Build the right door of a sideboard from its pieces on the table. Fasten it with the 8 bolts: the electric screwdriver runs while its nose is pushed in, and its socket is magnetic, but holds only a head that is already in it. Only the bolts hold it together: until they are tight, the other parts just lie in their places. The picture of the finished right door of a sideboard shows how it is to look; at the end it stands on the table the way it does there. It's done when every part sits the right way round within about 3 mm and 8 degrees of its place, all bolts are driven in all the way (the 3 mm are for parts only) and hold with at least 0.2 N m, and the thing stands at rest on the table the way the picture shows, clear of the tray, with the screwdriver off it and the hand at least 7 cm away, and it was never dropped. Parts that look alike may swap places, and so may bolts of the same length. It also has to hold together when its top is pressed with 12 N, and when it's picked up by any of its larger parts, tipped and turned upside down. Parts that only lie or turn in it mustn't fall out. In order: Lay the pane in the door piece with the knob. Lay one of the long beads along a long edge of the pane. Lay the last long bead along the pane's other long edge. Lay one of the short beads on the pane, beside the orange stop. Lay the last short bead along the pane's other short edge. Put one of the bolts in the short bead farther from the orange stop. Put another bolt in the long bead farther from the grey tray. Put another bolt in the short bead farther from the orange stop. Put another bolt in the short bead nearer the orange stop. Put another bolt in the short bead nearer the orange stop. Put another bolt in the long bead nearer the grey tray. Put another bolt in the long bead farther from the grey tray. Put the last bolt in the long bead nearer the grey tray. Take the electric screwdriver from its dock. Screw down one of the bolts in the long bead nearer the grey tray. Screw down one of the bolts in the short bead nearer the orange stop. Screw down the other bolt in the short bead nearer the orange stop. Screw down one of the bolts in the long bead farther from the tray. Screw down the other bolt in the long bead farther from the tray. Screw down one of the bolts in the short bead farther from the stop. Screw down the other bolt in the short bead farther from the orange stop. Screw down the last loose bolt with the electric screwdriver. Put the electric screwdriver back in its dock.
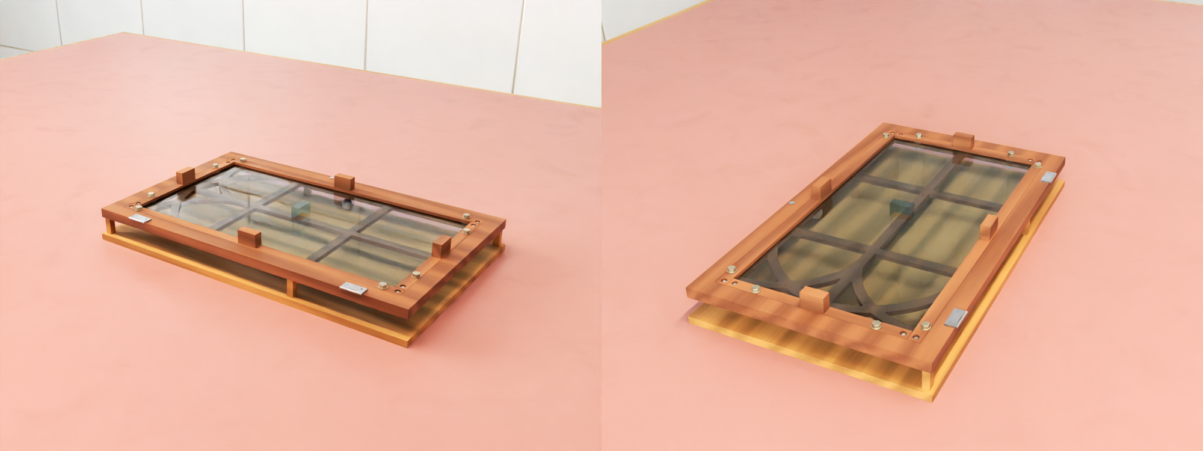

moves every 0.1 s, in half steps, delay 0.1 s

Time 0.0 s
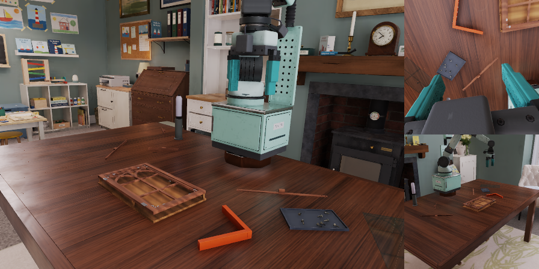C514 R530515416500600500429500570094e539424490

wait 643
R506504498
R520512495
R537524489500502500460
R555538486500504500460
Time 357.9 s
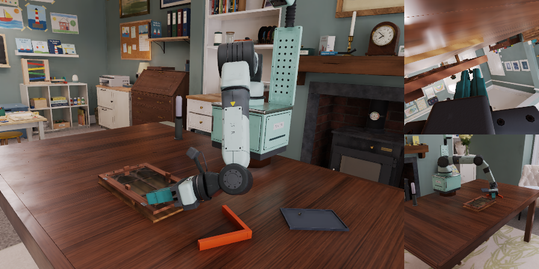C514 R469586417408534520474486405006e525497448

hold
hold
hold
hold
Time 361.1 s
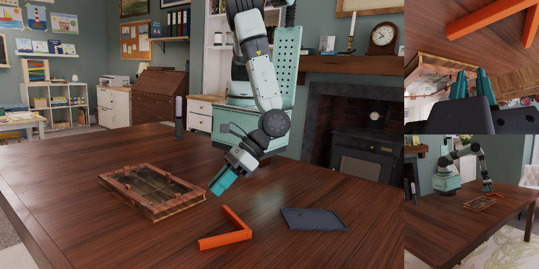C514 R510580418436575484517493402018e528462457

R566504501512474475500
R566504501512474475500
R568504499512474475500
R568502501514472477500
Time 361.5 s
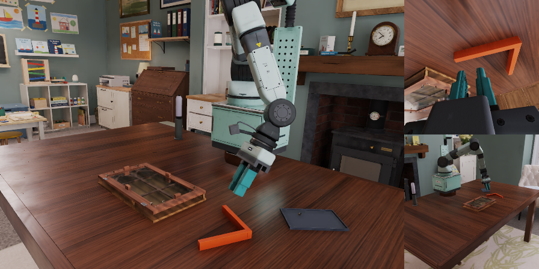C514 R526581418457588480536496407018e525458460

R568504501516472477500
R566504501516474477500
R566504501517474479500
R566504501517472479500
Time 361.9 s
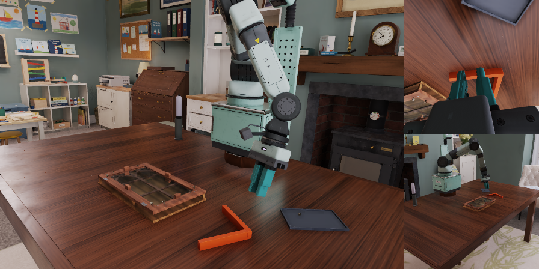C514 R541581418476595483553498415018e523458461

R568508501519472481500
R570512501519472481500
R572518501517474483500
R570528501515480487500
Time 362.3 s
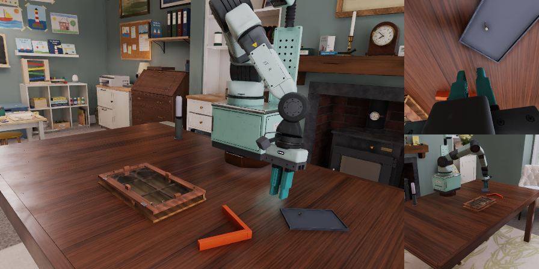C514 R553582419490599491567500426018e519463459

R558538502511486491500
R536546501e511550479
R516544501502498498500
R506534500
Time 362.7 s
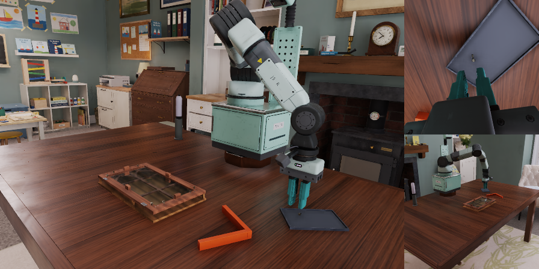C514 R567590419499600500576501435018e521474454

R500518498
R500508500
hold
hold
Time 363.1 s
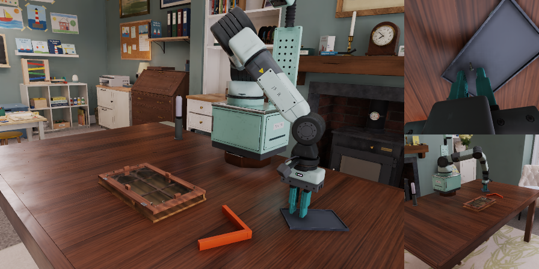C514 R568595419500600501576500435018e522478453

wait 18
R500500500500500500493
R500502500
R502506498
R502508498
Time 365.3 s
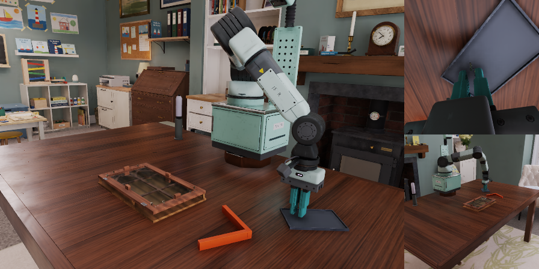C514 R568595419500600500576500435011e522478453

R502508500
R500506500
R500506500
hold
